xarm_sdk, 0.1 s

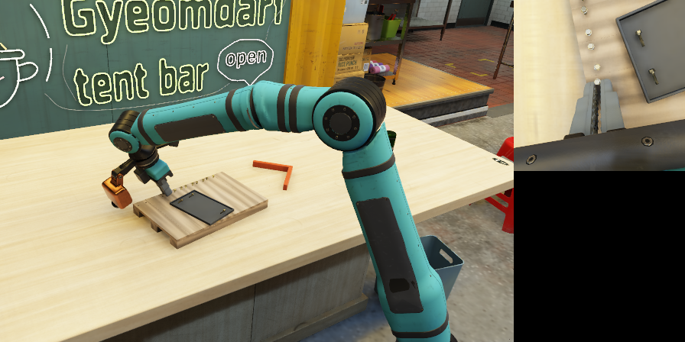R 769 269 44, 6 -43 -90, -99 -11 -1, 5. Base. Camera -257 784 725, 68 -56 -47, -60 -80 7
arm.set_servo_cartesian([769.4, 269.1, 43.9, -179.6, -25.8, -83.7])
arm.set_gripper_position(42)
base.move(0.0, 0.0, 0.0)

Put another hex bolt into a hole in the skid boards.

arm.set_servo_cartesian([769.9, 269.0, 43.3, -179.6, -25.8, -83.6])
arm.set_gripper_position(158)
base.move(0.0, -0.1, 0.0)
